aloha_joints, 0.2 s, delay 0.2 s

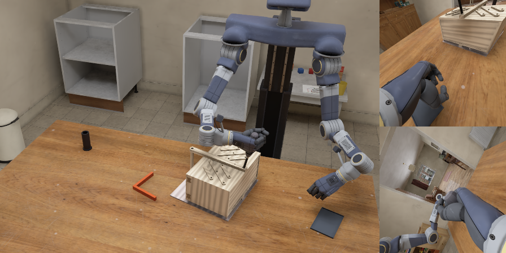R joints 20 46 -39 59 116 -84 18, 499 15 364, -69 72 12, 70 70 -16, 0, tips 35 64 102, 20 39 67, 5 37 67, -9 33 63, -22 31 60. L joints 38 27 -18 68 52 -96 -55, 459 243 87, -30 -30 -91, -71 71 0, 4, tips 17 -33 106, 18 -61 108, 6 -43 74, -10 -40 66, -21 -39 59. Torso joints 652. Base. Camera 1864 80 1230, -81 -23 -53, -28 96 2
[0.669, 0.463, -0.321, 1.179, 0.902, -1.672, -0.953, 0.04, 0.017, -0.033, 0.106, 0.018, -0.061, 0.108, 0.006, -0.043, 0.074, -0.010, -0.040, 0.066, -0.021, -0.039, 0.059, 0.341, 0.801, -0.686, 1.024, 2.028, -1.463, 0.316, 0.00, 0.035, 0.064, 0.102, 0.020, 0.039, 0.067, 0.005, 0.037, 0.067, -0.009, 0.033, 0.063, -0.022, 0.031, 0.060, 0.652, 0.000, 0.000, 0.000]

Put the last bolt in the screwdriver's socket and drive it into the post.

[0.668, 0.464, -0.321, 1.178, 0.902, -1.672, -0.953, 0.04, 0.018, -0.033, 0.106, 0.019, -0.061, 0.108, 0.006, -0.043, 0.074, -0.010, -0.040, 0.066, -0.021, -0.039, 0.059, 0.370, 0.755, -0.672, 1.079, 2.029, -1.479, 0.251, 0.00, 0.034, 0.064, 0.102, 0.020, 0.046, 0.061, 0.005, 0.044, 0.059, -0.010, 0.043, 0.054, -0.022, 0.041, 0.047, 0.652, 0.000, 0.000, 0.000]
